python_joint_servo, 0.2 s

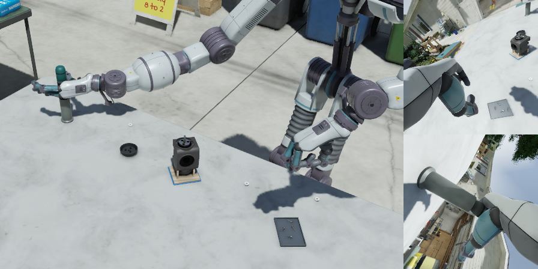R joints 37 20 -2 54 -85 -29 18, 851 -650 148, 25 -97 0, 97 25 6, 119, tips 21 -14 152, 34 129 154, 9 130 154. L joints 111 76 -120 115 71 -38 23, 601 363 276, 0 1 -100, -91 42 0, 16, tips 24 -32 134, 26 -83 135, 8 -55 93. Torso joints 564. Base. Camera 1482 913 1112, -54 -59 -60, -76 64 5
right.servo_j([0.638, 0.358, -0.040, 0.949, -1.486, -0.511, 0.314])
right.gripper.move(0.119)
right.move_thumb(0.021, -0.014, 0.152)
right.move_index(0.034, 0.129, 0.154)
right.move_middle(0.009, 0.130, 0.154)
left.servo_j([1.929, 1.321, -2.092, 2.006, 1.235, -0.657, 0.405])
left.gripper.move(0.016)
left.move_thumb(0.024, -0.032, 0.134)
left.move_index(0.026, -0.083, 0.135)
left.move_middle(0.008, -0.055, 0.093)
torso.move(0.564)
base.move(0.000, 0.000, 0.000)

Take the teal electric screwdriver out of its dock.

right.servo_j([0.644, 0.357, -0.027, 0.976, -1.465, -0.505, 0.282])
right.move_thumb(0.021, -0.013, 0.152)
right.move_index(0.033, 0.130, 0.154)
left.servo_j([2.011, 1.315, -2.154, 1.965, 1.481, -0.617, 0.055])
left.gripper.move(0.011)
left.move_thumb(0.024, -0.036, 0.134)
left.move_index(0.026, -0.078, 0.135)
torso.move(0.560)
